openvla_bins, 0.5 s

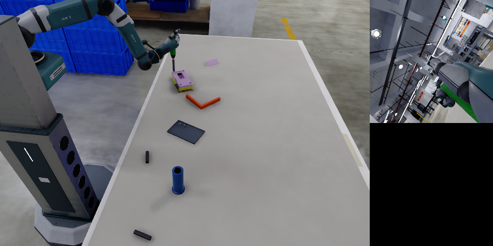R -53 -485 1350, 26 -85 46, 94 10 -33, 0, tips 67 94 80, 21 39 73, 5 36 71. Base. Camera 1551, 0 -75 -66

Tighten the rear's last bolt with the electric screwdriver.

127 124 135 121 128 127 0 128 128 128 128 128 128 128 128 128 128 128 128
